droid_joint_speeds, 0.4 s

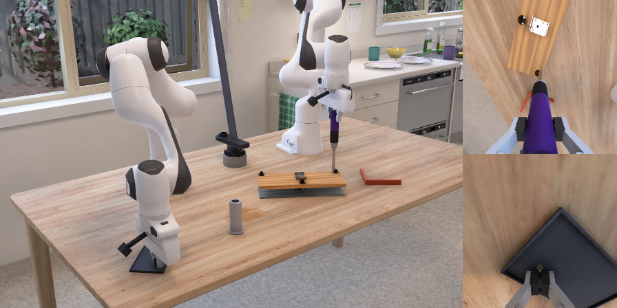R joints -52 39 18 117 -25 27 -103, 549 -670 15, 0 0 -100, -100 4 0, 2. L joints 56 -17 -26 146 -9 49 -68, 429 139 267, 0 -1 -100, -96 26 0, 30. Camera 1762 -1279 768, -77 55 -31, 59 81 -2

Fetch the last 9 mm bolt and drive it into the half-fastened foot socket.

[-0.04, -0.11, 0.06, 0.03, 0.05, 0.07, -0.04, 1.00, 0.00, 0.00, 0.00, 0.00, 0.00, 0.00, 0.00, 1.00]
